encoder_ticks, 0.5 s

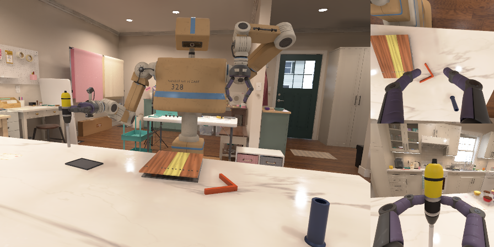R joints 7 18 -6 109 21 -28 100, 565 -415 280, 96 -26 1, -26 -96 0, 25, tips 0 -20 129, 0 21 130. L joints 134 40 -101 126 -84 37 86, 300 250 340, 0 0 -100, 0 100 0, 46, tips 0 31 146, 0 -31 147. Torso joints 517. Base. Camera 1338 158 378, -98 -14 -16, -14 99 4
2130,2257,1985,3289,2283,1732,3182,25,0,-20,129,0,21,130,3577,2498,898,3487,1095,2466,3026,46,0,31,146,0,-31,147,517,0,0,2048

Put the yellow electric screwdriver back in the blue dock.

2126,2263,1992,3284,2277,1736,3194,10,0,-7,123,0,1,120,3579,2482,905,3487,1099,2471,3043,47,0,32,146,0,-31,147,517,5,84,2133
